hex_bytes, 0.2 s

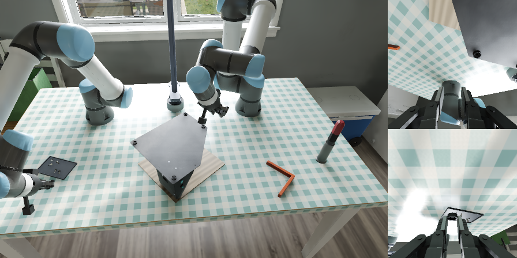R -556 786 545, -7 82 57, -99 -1 -10, 17. L 101 644 814, 31 84 44, -85 4 52, 32. Camera 1638, 1 67 74, 100 -1 0

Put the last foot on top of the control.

78C5B876E7FF8007FFE356BD6577737F489876B976
